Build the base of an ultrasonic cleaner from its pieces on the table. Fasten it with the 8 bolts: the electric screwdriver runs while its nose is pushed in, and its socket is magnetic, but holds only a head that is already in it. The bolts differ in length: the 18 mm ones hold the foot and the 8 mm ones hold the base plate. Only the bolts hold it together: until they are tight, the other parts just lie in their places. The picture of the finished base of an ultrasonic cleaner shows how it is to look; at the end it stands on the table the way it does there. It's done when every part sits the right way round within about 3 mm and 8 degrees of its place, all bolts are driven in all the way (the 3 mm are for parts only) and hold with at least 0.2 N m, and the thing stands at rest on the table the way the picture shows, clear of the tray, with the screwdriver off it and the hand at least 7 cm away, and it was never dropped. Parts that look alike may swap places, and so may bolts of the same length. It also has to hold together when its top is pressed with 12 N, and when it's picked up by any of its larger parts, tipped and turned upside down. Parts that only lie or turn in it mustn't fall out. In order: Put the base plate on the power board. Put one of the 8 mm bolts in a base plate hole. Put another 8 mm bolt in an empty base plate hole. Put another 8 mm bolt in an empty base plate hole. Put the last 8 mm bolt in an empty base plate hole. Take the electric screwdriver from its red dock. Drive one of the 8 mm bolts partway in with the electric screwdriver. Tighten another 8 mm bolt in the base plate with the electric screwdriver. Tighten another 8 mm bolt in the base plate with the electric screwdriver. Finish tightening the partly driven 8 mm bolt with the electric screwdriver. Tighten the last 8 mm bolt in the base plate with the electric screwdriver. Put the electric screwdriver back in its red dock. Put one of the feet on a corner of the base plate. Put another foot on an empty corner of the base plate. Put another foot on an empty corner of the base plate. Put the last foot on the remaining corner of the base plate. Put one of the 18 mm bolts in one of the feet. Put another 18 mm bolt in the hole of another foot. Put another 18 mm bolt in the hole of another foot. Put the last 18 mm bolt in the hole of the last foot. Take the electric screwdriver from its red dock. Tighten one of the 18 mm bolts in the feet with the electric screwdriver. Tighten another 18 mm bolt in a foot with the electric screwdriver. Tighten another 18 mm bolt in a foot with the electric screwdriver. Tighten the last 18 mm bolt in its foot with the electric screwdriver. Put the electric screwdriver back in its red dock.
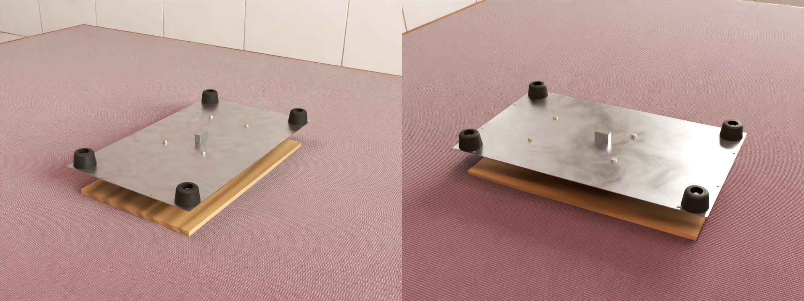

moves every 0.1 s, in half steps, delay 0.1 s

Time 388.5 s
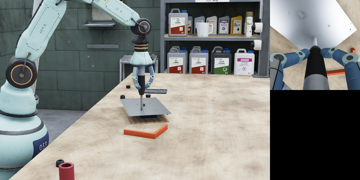C512 R505584656500600498542498409024t500481645i520508645m485512645e432480631

Rt499524487i458490472m532474470
Rt499524487i456494472m529471470
Ri455497473m524467471
R502510502i455497473m522468474
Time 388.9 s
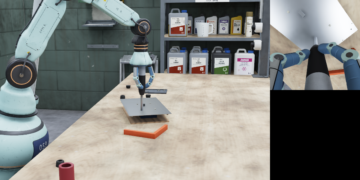C512 R505584656499600498542498409024t500482645i523502645m492517644e433480631

Ri455498473m521468475
Ri455498472m522468475
Ri455497472m523468474
Ri457496472
